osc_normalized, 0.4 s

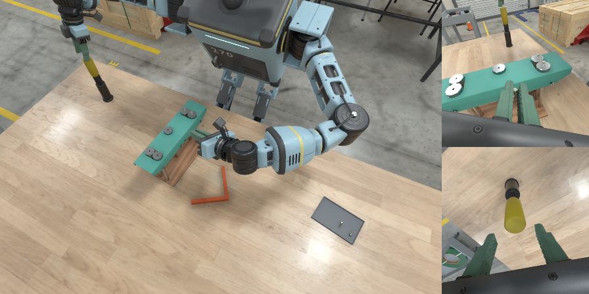R 395 -505 249, 21 -7 -98, 34 94 0, 58. L 506 59 215, -25 -90 -35, -87 37 -32, 8. Base. Camera 904 369 901, -47 -27 -84, -46 89 -2

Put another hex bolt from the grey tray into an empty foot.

[0.000, 0.000, 0.000, 0.000, 0.000, 0.000, -0.05, 0.043, -0.395, 0.084, -0.127, 0.400, 0.103, 1.00, 0.000, 0.000, 0.000]
